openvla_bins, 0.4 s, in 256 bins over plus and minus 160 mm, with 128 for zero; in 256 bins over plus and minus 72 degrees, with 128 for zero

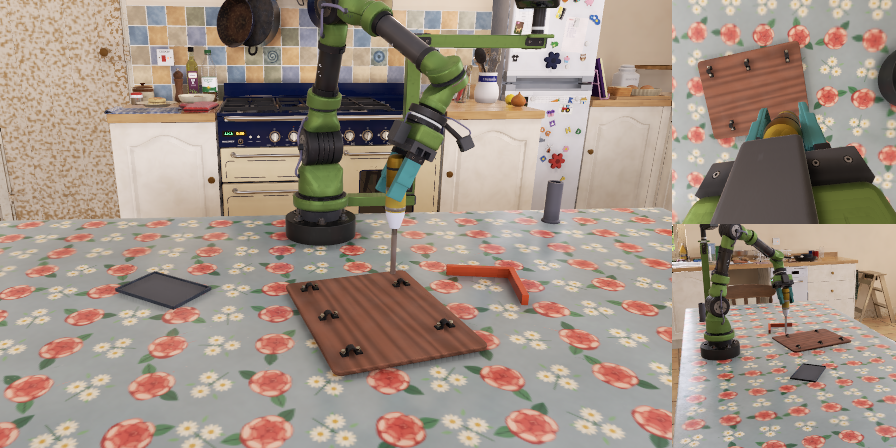R 97 -61 974, -44 89 14, -31 -29 90, 41. Camera 433, 1 -95 -31

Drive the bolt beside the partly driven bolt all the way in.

128 128 130 128 128 128 85
